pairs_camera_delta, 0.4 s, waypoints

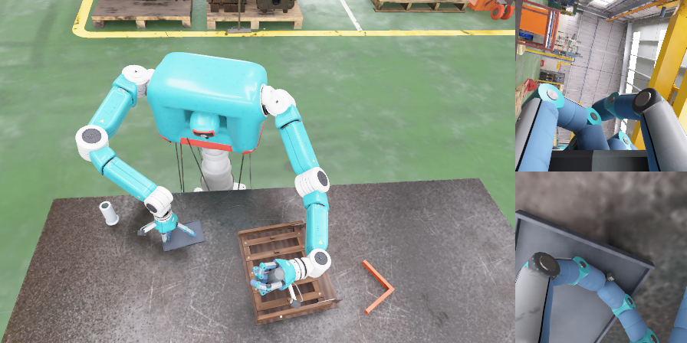R -326 232 1238, -4 65 75, 5 -75 66, 0, tips 0 -6 110, 91 0 112, 0 6 110, -92 0 111. L -16 303 912, -90 14 -42, 44 32 -84, 0, tips 0 -1 113, 5 0 76, 0 -10 75, -8 0 75. Base. Camera 1105, 4 -65 -76

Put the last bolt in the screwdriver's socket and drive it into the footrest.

R: position x=+0 y=-6 z=-8 rotation rx=+0.0 ry=+0.0 rz=+0.2 thumb thumb_x=+0 thumb_y=+6 thumb_z=-5 index index_x=-5 index_y=+0 index_z=+3 middle middle_x=+0 middle_y=-10 middle_z=-8 ring ring_x=+5 ring_y=+0 ring_z=+3 | L: position x=+0 y=+0 z=-1 rotation rx=+0.2 ry=+0.3 rz=-0.2 grip=+1 thumb thumb_x=+3 thumb_y=+0 thumb_z=-1 index index_x=+16 index_y=-3 index_z=-58 middle middle_x=+5 middle_y=-12 middle_z=-57 ring ring_x=-13 ring_y=-5 ring_z=-58 | base forward=+0 left=+0 turn_left=+0.0
